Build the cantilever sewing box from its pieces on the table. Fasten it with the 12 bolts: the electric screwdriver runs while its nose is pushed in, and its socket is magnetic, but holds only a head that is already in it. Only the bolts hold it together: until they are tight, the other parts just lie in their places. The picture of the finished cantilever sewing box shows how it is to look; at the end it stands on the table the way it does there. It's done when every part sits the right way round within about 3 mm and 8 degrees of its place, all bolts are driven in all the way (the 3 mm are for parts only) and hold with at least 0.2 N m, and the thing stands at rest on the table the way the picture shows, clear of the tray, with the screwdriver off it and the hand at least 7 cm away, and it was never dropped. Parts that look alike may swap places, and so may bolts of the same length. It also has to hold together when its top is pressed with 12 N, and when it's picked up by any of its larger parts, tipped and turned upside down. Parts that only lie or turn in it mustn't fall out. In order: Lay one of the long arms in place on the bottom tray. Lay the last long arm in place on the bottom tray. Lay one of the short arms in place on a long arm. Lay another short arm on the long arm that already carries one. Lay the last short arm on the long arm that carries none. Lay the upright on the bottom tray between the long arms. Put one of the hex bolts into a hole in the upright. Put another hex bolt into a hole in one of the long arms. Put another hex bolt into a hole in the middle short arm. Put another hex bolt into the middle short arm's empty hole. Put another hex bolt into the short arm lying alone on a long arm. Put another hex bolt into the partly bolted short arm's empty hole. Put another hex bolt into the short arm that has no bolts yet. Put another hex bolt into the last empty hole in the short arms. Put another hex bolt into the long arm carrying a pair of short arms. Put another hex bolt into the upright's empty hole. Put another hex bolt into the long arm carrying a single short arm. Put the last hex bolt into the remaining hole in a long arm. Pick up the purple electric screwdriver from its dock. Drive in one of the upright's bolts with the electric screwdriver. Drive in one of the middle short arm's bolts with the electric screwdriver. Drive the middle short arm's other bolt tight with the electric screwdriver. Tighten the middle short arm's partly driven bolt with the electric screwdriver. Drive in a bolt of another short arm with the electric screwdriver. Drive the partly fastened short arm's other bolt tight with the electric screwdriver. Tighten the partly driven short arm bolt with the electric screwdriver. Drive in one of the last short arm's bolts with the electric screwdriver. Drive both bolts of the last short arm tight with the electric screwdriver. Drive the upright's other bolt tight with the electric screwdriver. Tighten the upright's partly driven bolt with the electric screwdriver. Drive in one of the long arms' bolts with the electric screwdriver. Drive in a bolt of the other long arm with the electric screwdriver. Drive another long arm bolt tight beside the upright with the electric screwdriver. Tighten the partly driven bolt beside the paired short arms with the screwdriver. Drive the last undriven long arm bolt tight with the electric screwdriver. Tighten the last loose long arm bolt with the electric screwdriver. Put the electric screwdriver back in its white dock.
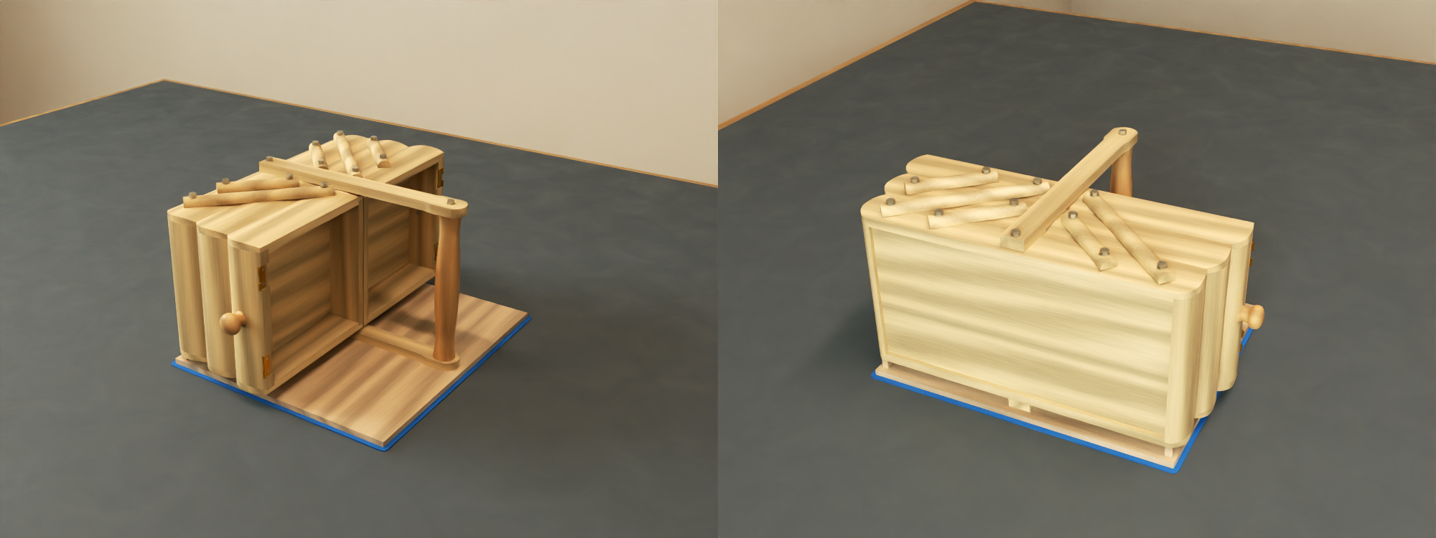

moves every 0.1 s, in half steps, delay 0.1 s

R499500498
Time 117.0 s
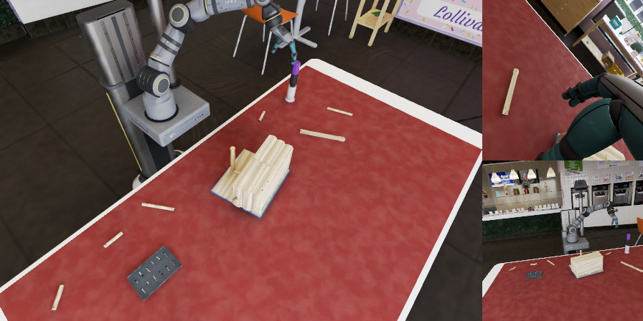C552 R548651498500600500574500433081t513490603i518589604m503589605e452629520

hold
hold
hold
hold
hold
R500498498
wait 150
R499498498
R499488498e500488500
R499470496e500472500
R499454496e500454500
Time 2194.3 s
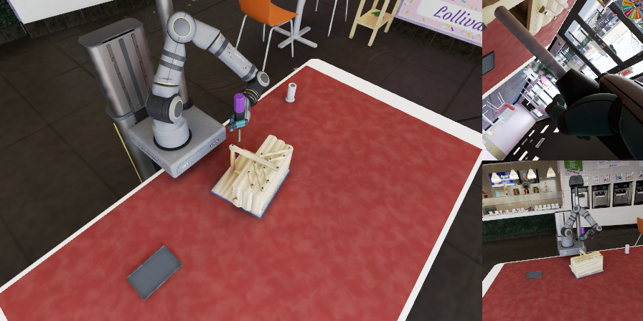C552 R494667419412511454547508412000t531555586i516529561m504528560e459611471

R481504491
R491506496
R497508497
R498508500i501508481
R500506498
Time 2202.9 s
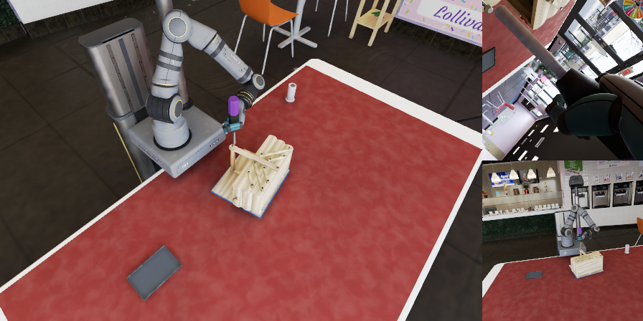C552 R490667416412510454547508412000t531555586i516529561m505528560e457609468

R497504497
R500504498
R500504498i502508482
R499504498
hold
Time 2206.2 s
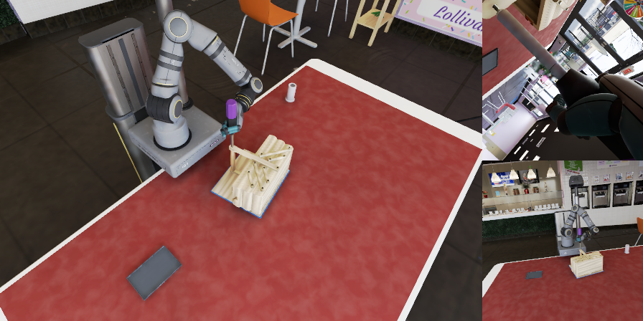C552 R488670415412511454547507412000t531555586i516529561m505528560e458609468

R502498499
hold
Ri502508482
hold
hold
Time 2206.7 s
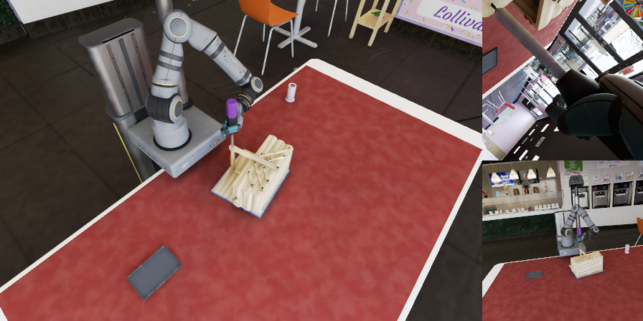C552 R488669415412511454547507412000t531555586i516529561m505528560e458609468

hold
hold
hold
hold
hold
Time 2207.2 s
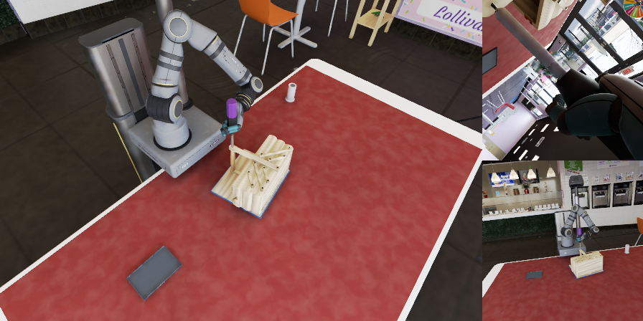C552 R488669415412510454547508412000t531555586i516529561m505528560e458609468

hold
hold
R502498500
Re500506510
R502498500
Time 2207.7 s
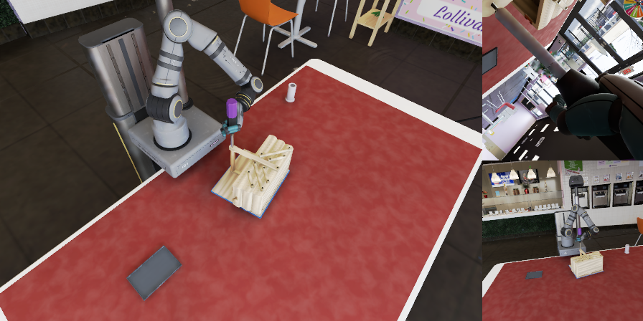C552 R488669415412510454547508412000t531555586i516529561m505528560e458609468

hold
R500500500m500510487
hold
R499500498
R499500496
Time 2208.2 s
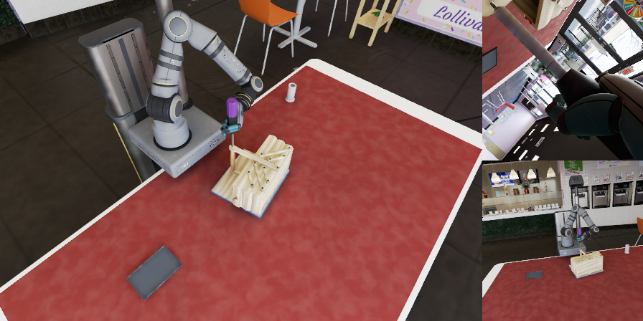C552 R488669416412511454547508412000t531555586i516529561m505528560e457610470

R499500494
R501500494t497507495
R503500497
R505500497
R504500499
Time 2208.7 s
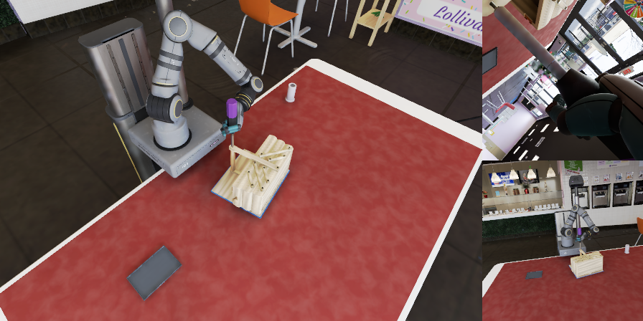C552 R489669415412510454547508412000t531555585i516529561m504528560e457610469

hold
R500500500
Rt498506497
R498500500
hold
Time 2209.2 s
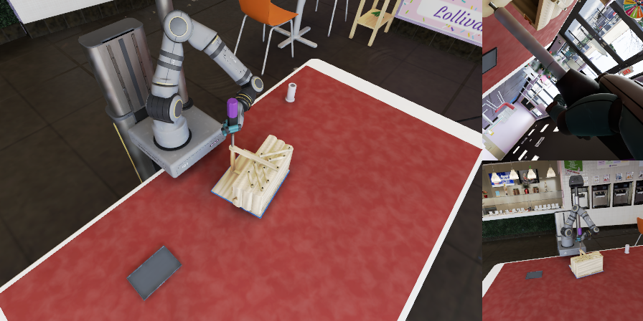C552 R489669416412510454547508412000t531555585i516529561m504528560e458610470

hold
R501500496
hold
hold
Ri502508481
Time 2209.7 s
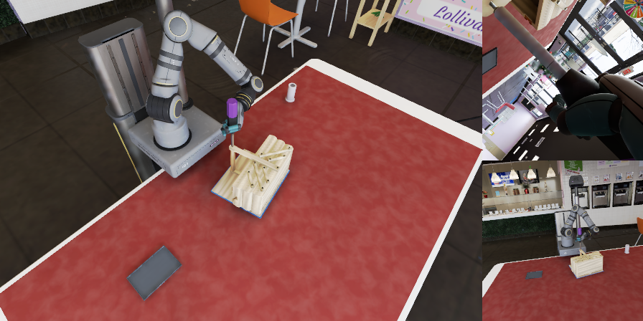C552 R489669415412510454547508412000t531555586i516529561m504528560e457610469

hold
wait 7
R500498498
hold
R500496498
R499494498
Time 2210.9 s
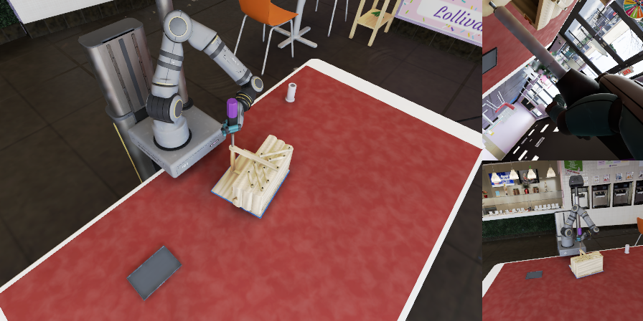C552 R489669415412510454547508412000t531555586i516529561m504528560e457610469

R499494498
R499494498
R500494498
hold
hold
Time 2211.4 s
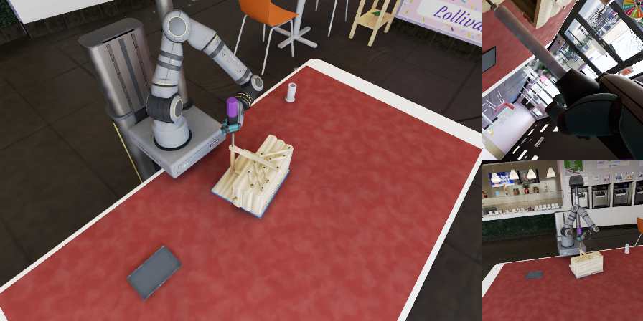C552 R489668416412510454547508412000t531555586i516529561m505528560e457609469

hold
hold
Rt497506495
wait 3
Rt498506497
hold
R502498500
R511498505t498506497i501508482
R524496512
R536494515m501509486
R539494516
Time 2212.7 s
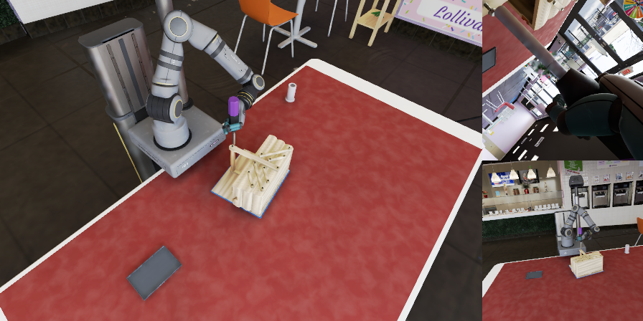C552 R491667417412510454547508412000t531555585i516529561m505528560e458610470

R534494514
R524496510
R513496505
hold
hold
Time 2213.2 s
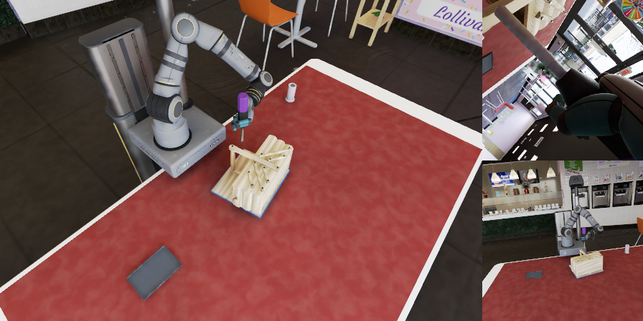C552 R497667420412510454547508412000t531555586i516529561m505528560e462613473

Rm500510486
hold
hold
hold
hold
hold
hold
Rm499510486
hold
hold
hold
Rt497507496
Ri502508482
hold
Rm501510486
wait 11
Rt498507496
hold
Rm500510487
hold
hold
Rt498507495
hold
hold
hold
Rm499509486
Ri502508481
hold
hold
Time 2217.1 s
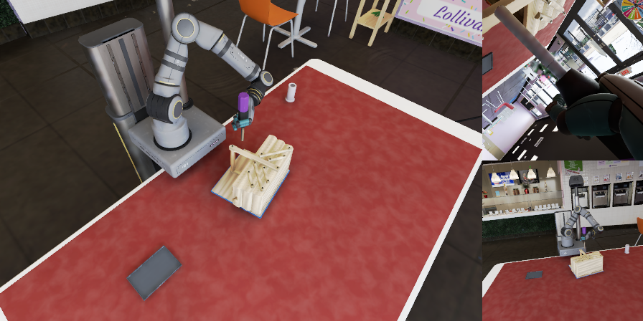C552 R498667420412510454547508412000t531555585i517529561m504528560e462613473

hold
hold
hold
Rm500510487
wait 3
R491498494m501510486
R479498485
R466498478t497507496i501508482
R459498474
R462500479
R471502483499500498500
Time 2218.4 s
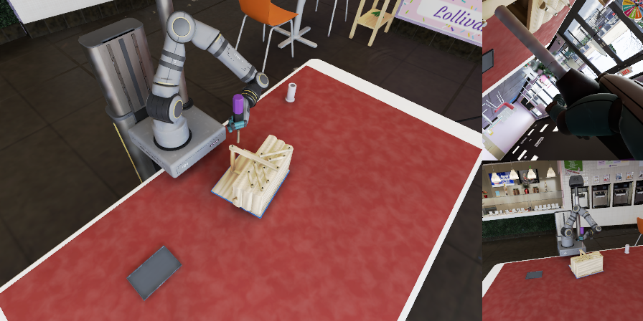C552 R493666417412510454547508412000t531555585i516529561m505528560e459610470

R482504490
R492504492
R497504495
R499506496m500510486
R500506498
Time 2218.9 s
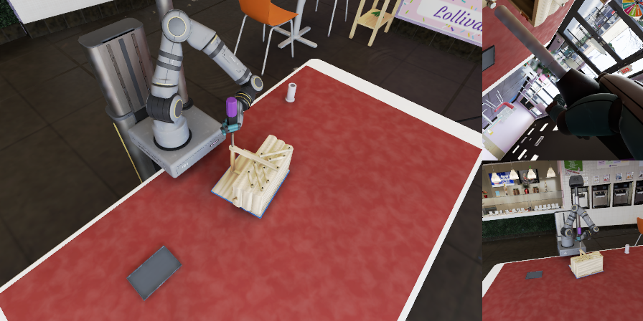C552 R488667415412510454547507412000t531555585i516529561m505528560e457609468

R500504498
hold
R498502500
Rm499510487
hold
